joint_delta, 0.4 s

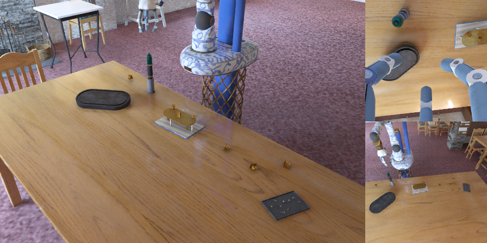R joints -12 -3 -26 112 7 66 -75, 417 -63 408, 11 10 -99, 52 84 14, 58, tips 0 -47 152, 28 16 151, -28 16 151. Torso joints 592. Base. Camera 1458 1300 933, -58 -61 -54, -73 69 0

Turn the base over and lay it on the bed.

R581574434552702382638529t500496495i516509496m484509496 B500500500
